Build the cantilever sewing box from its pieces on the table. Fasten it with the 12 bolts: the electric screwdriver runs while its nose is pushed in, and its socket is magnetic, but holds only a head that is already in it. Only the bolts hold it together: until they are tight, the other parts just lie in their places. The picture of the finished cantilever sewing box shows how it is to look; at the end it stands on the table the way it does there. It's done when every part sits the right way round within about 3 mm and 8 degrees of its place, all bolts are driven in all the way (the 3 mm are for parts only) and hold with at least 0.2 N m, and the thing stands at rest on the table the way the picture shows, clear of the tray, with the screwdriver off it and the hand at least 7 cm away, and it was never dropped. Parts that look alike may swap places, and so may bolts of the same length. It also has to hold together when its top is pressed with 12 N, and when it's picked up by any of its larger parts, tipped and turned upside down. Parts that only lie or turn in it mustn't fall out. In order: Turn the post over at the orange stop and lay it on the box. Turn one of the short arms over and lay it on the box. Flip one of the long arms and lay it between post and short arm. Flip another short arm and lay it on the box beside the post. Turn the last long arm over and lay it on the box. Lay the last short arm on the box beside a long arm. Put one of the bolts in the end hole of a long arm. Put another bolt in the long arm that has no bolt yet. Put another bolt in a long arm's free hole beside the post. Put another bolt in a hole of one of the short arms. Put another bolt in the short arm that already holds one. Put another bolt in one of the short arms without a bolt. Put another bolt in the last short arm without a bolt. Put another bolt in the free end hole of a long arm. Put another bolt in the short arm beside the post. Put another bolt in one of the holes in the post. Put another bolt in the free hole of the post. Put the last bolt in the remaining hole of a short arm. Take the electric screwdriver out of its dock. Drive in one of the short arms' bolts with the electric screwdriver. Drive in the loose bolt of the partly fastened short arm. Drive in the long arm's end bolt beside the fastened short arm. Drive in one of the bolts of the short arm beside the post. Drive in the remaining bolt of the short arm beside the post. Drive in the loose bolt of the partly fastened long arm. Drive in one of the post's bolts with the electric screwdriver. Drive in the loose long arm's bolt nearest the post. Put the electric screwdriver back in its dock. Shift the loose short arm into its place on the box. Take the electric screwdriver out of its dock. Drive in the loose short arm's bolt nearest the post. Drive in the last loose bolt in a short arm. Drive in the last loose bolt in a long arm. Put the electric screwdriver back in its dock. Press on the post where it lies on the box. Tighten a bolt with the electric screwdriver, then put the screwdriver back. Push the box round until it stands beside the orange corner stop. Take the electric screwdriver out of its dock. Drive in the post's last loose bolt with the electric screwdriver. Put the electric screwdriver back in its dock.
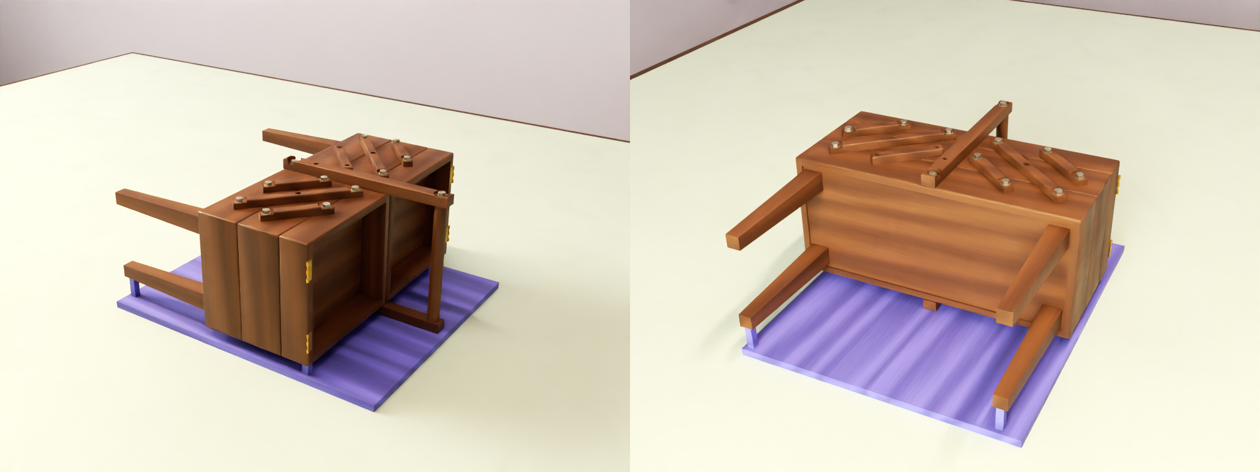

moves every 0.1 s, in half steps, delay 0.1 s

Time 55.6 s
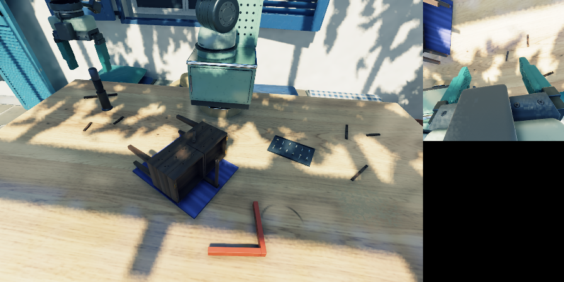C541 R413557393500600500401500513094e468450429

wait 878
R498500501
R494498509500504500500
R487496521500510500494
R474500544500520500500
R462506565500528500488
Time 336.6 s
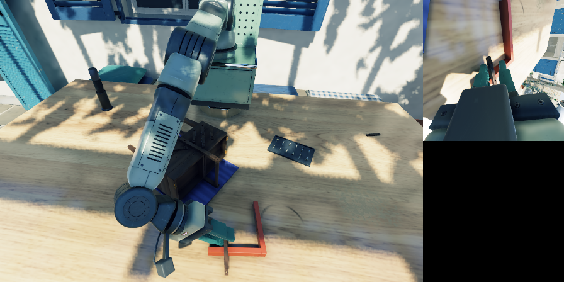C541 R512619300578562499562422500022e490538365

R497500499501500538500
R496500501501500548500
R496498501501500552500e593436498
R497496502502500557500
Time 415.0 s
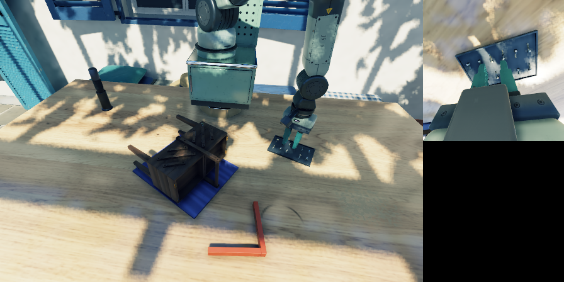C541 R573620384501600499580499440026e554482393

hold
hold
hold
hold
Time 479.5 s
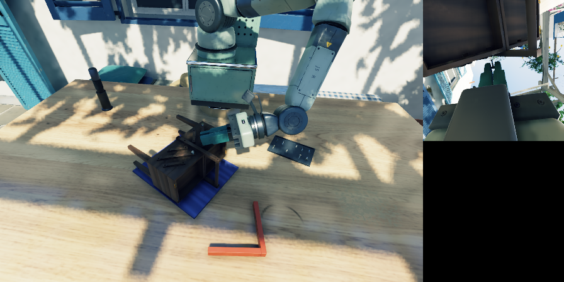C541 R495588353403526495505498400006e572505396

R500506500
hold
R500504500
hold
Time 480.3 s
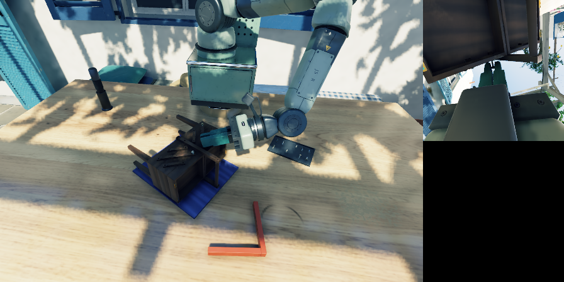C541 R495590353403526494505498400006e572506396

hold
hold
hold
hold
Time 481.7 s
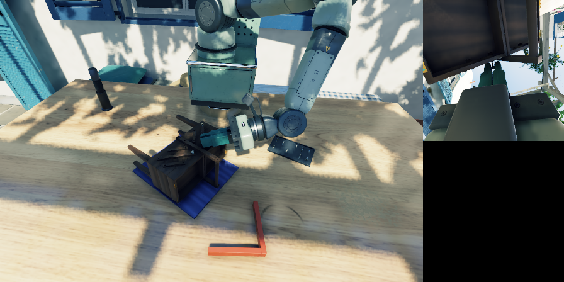C541 R495590353403525494505498400006e572507396

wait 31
R500500500500500500514
R500500500500500500504
hold
hold
R500498500
R500496500
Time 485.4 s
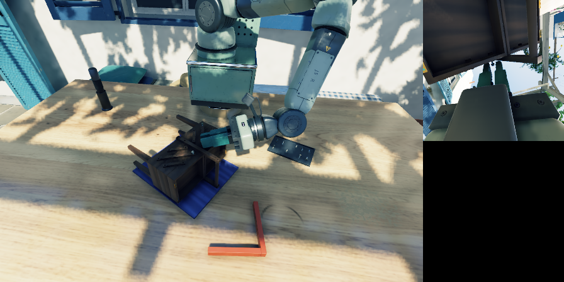C541 R495590353403525494505498400010e572507396

R500492500
R500488500
R503484501500498500500
R512482504499496496500
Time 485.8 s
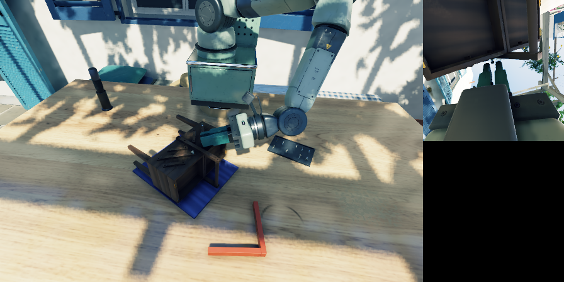C541 R495589353403525494505498400010e572505396

R534484511502490484505
R557486520504482473500e509426552
R581496527506472462500
R597512533509468456500
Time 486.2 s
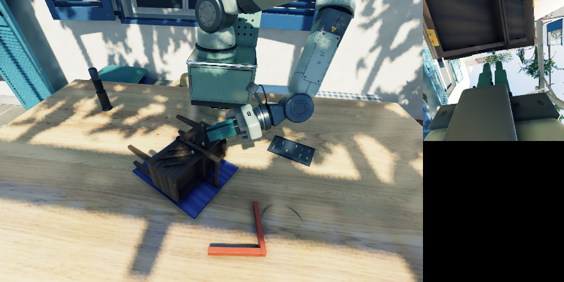C541 R501586355407535488512498401015e573496402

R606526535513468455500
R608534535516466453500
R608540535519466453504
R607544537522466454500
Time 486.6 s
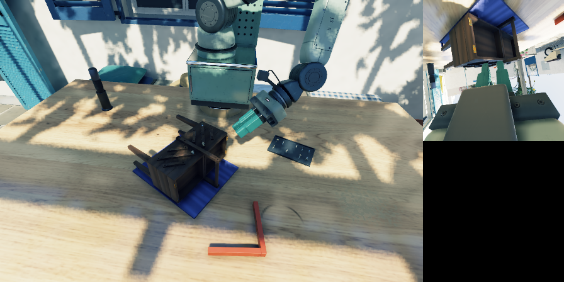C541 R522590362428563472535499406015e571479414

R607546537524466457500
R604546536525468459500
R606550535528468459504
R604552533532468462500
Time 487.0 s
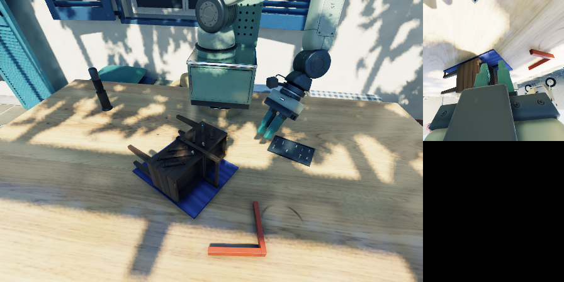C541 R545599370458586471557500418019e566472416

R603554532533468463500
R597556529534470468500
R586558527530472473500
R569556521526478478500
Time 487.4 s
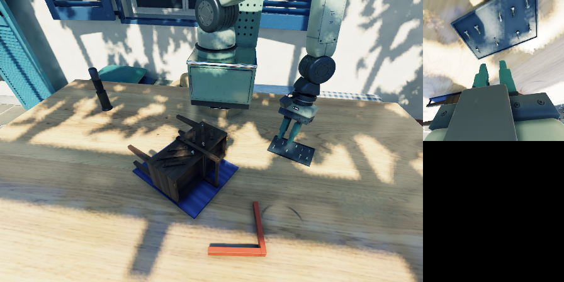C541 R566610377487598486574500433023e557474403

R549546515520484484506
R527532508512492489500
R512520504
hold
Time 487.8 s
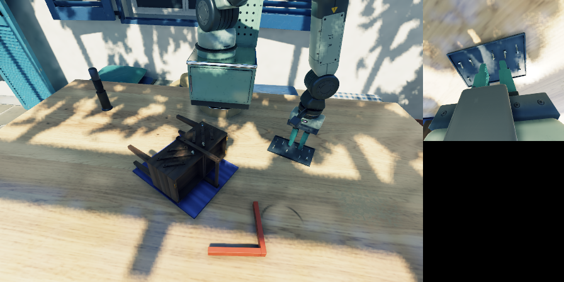C541 R577619381499600499582500442024e551483390

R500502500500500500497
hold
hold
hold
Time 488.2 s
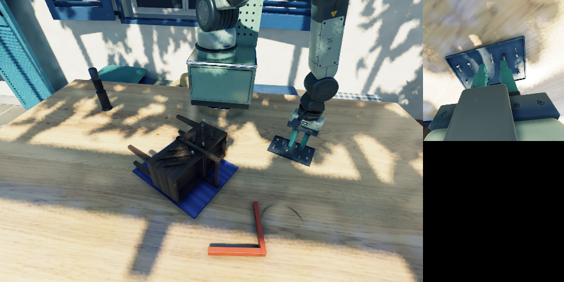C541 R578620381500600499582500443026e552484390

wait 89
R500502500500500500494
hold
R500506500500500500487
R499508498
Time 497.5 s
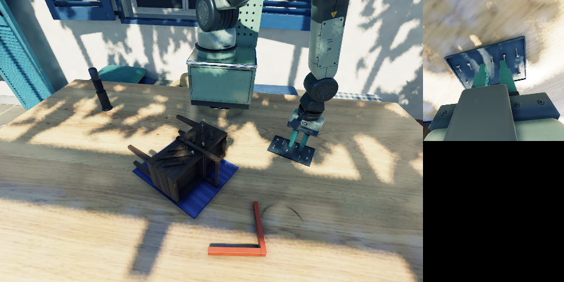C541 R578620381500600499582500443017e552485390

R499512498
R500510500
R501510502
R500506500
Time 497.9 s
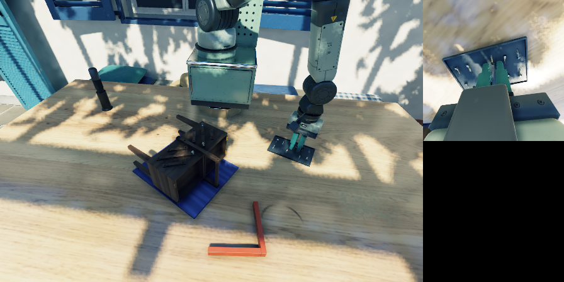C541 R577623381500600500582500443013e553486389

R500504500
R500502500
R500502500500500500487
hold
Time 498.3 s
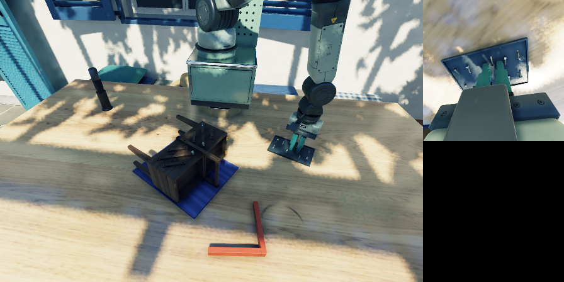C541 R577624381500600499582500443013e554487389

hold
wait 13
R500498500
R500496500
R500492500
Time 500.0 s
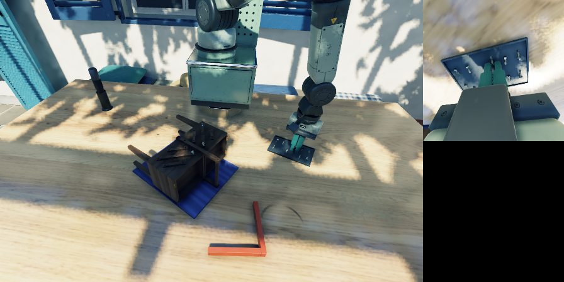C541 R577623381500600499582500443006e553487389

R500490500
R499482498500502500500
R496472498498502501500
R488448496493504504500
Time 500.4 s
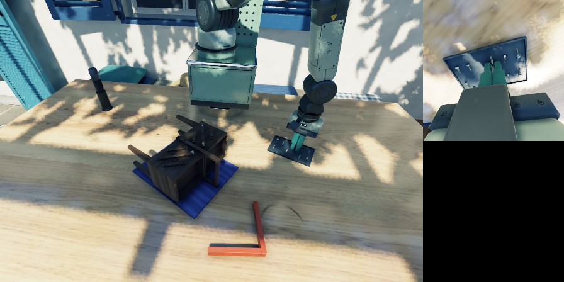C541 R577621381500600499582500442006e552485389

R475428495490506509500
R456414489483512514500
R436414483477518520500
R419420480470522527500
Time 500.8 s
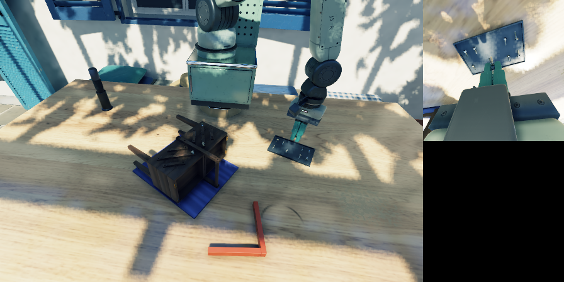C541 R572608379494600492579500438006e550473398

R408430478467524534500
R398438475465528538500
R392446472466530542500
R388454470465530545500
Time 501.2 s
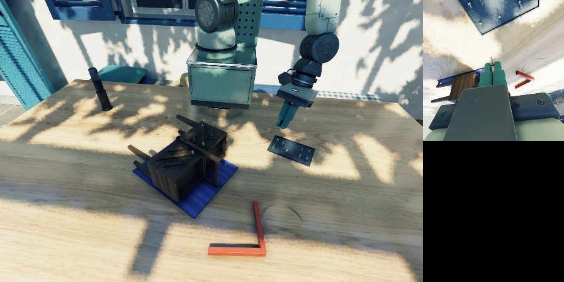C541 R554593375471592474567500426006e554463414

R385460469468530548500e555532524
R385470469470530549500
R386476471474530551500
R385484469475530553500
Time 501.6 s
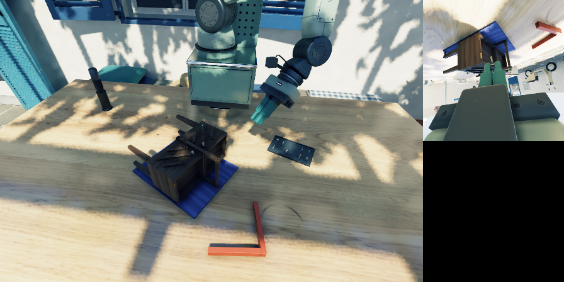C541 R531585369438571465549500413006e563468419

R389492471478530553500
R400506473482526548500
R418518478488522539500
R442520486493514529500
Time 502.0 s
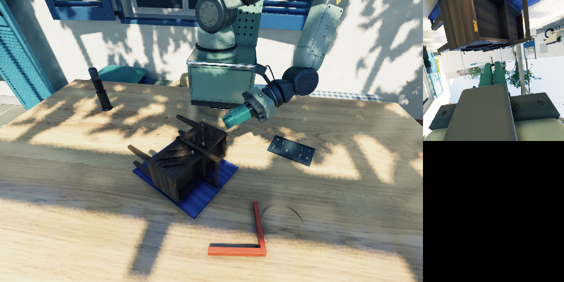C541 R509583363412539473530500405006e573486411

R471516493496508515500
R488510496
hold
hold
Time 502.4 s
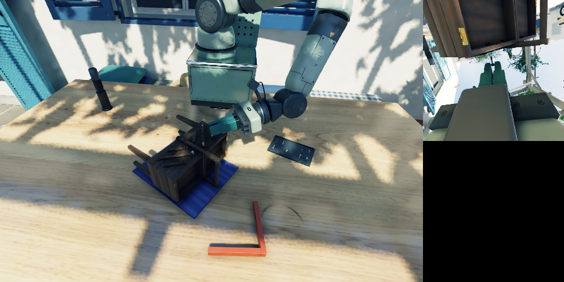C541 R501586361406525478522500403006e576499404

hold
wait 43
R500502500
R501506502
R501508502
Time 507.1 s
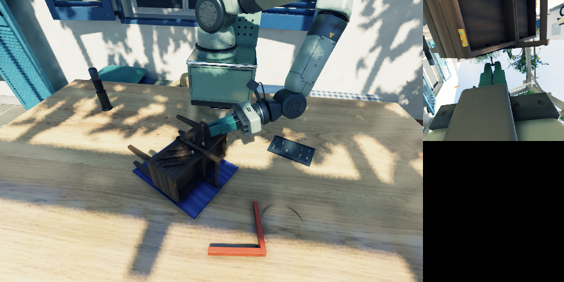C541 R501587361406525478523500403006e576499404

R501506502
R500504500
R500504500
R500504500
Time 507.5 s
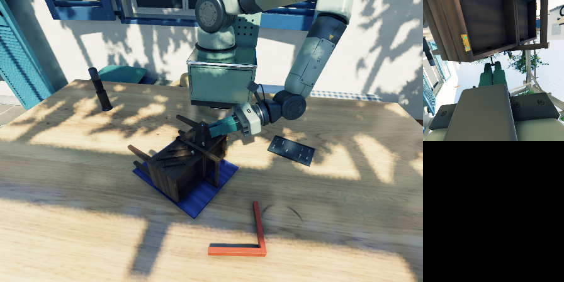C541 R501588361406525478523500403006e576500404

R500504500
R500504500
hold
R500502500
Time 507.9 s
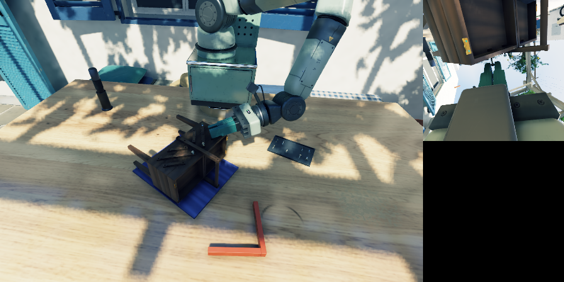C541 R501589361406525478523500403006e576501404

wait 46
R501500502
R501500502501500502515
R501500502501500502504
hold
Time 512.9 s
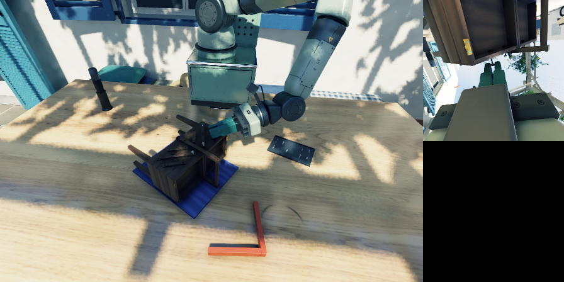C541 R501589361406525478523500403006e576501404

hold
hold
R500498500
R500496500
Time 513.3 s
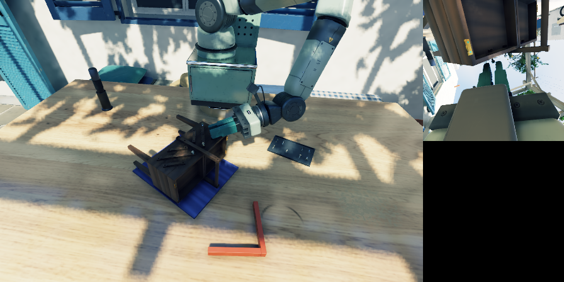C541 R501589361406525478523501403010e576501404

R500492500
R500488500500500500504
R506484501499498496500
R517484503502494492500
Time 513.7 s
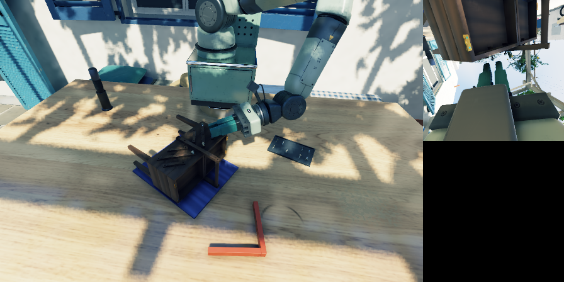C541 R501587361406525478523501403014e576500404

R536490507505488479500
R559496513511480466500
R579508517514474457500
R590524519517470454503
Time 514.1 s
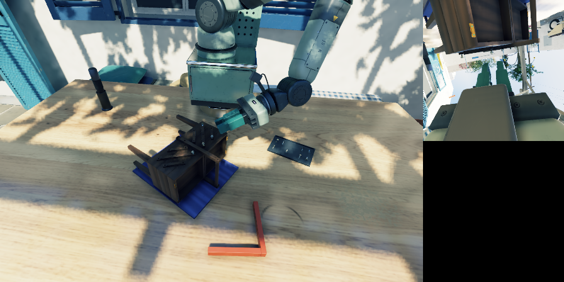C541 R508585363412539472531501405014e574488410

R596536520522470451500
R596540520525470452504
R594544521528470452500
R596548520529468454500
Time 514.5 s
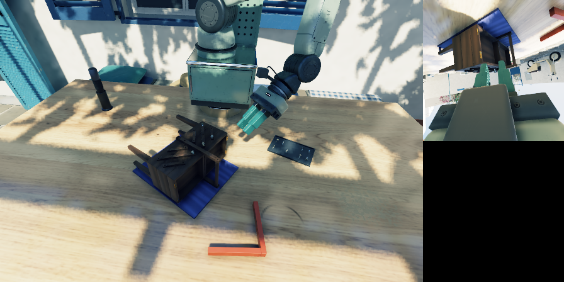C541 R527591367438569464551501414020e567474416

R594552521533468456500
R597558522537468458504
R596562520539470461500
R593566519540470463500
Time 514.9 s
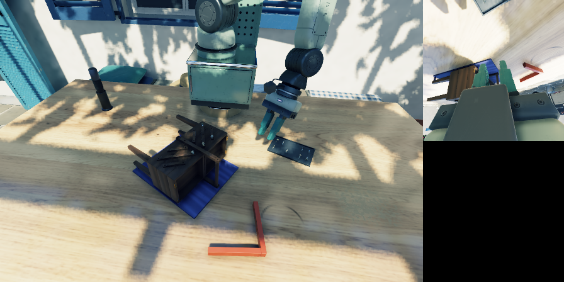C541 R547602371470591472569501428024e560470411

R583566516535472466500
R569564513531478474500
R550554510524484482500
R528538505514492488505
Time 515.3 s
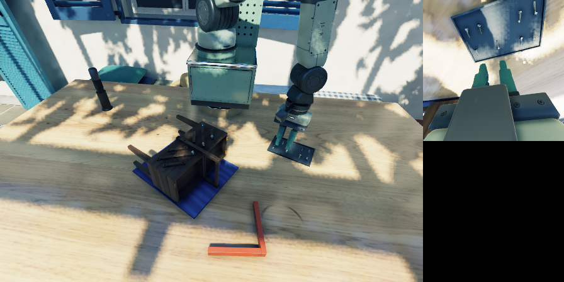C541 R564615375495600493582500443024e546478391

R511520502506496494500
hold
R500502500500500500497
hold
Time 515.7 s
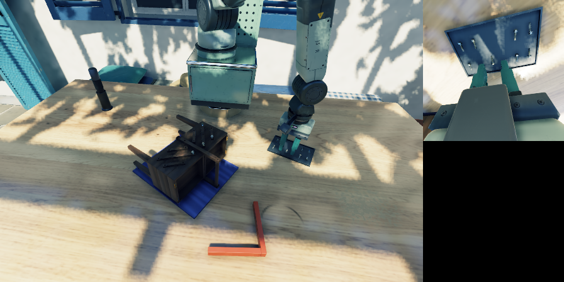C541 R568620376500600499585499447029e542484384

hold
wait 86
R500500500500500500494
R500502500
R499506498500498500487
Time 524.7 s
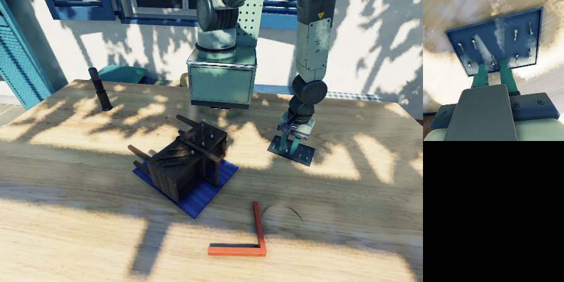C541 R568620376500600499584499447026e543484384

R500508500
R500510500501498502500
R502510499
R499510498500498500500
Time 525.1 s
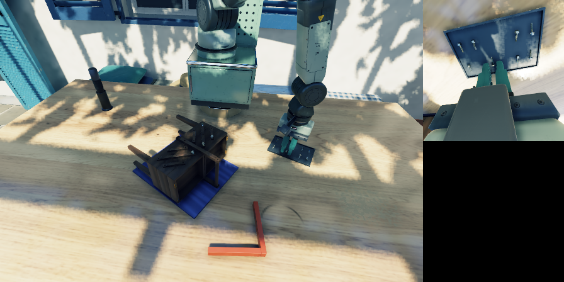C541 R568622376500600499585500448013e543485384

R500508500
hold
R500502500
R500502500
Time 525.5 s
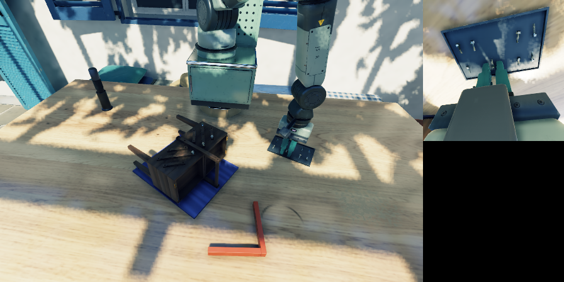C541 R568623376500600499586500448013e544487383

R500502500500500500487
hold
hold
hold
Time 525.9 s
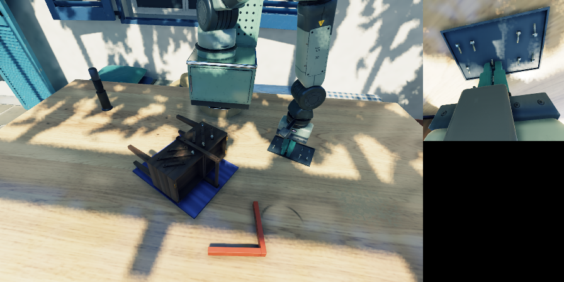C541 R568624376500600499586500448006e544487383

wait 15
R500498500
R500494500
R500490500
R500486500
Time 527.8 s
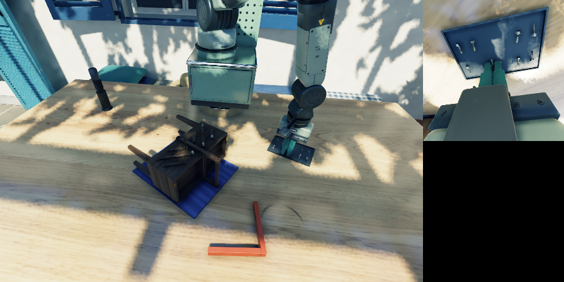C541 R568623376500600499586500448006e544487383

R497480499
R490464500497502502500
R483442500493504504500
R471424500487506509500
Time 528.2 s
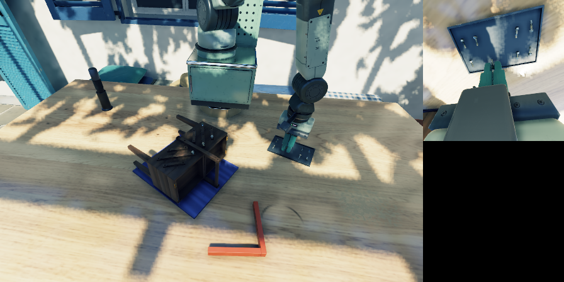C541 R567617376499600498585500448006e542483385

R457420500480508513500
R441422499473510521500
R427424496466514525500
R417430496462516530500
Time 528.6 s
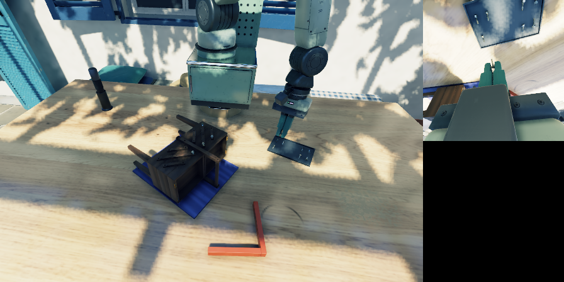C541 R557601375488598482582500442006e544467399

R409438494462518533500
R403442493460518537500
R403446493458518538500
R403454493459518540500
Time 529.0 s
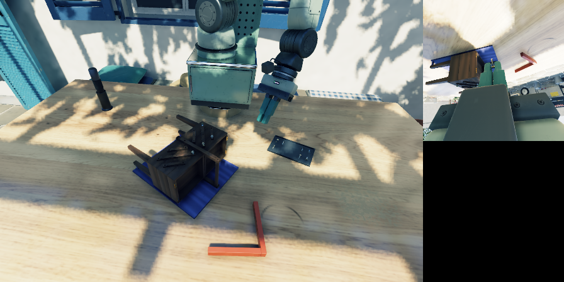C541 R538588374464584460574500433006e554460419

R402460494460520541500
R402468494463520545500
R403476496464518546500
R406490496467516544500e583602483
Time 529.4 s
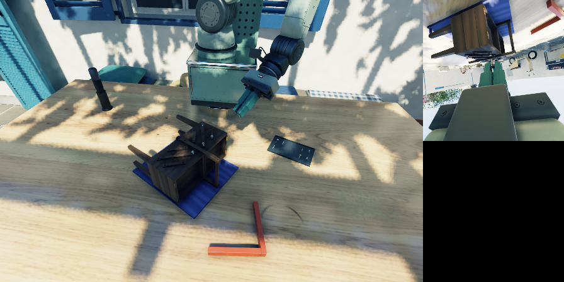C541 R518580373436557447564500423006e564466423

R418506497472514538500
R435524496477512530500
R457538497485508520500
R477538498493504512500
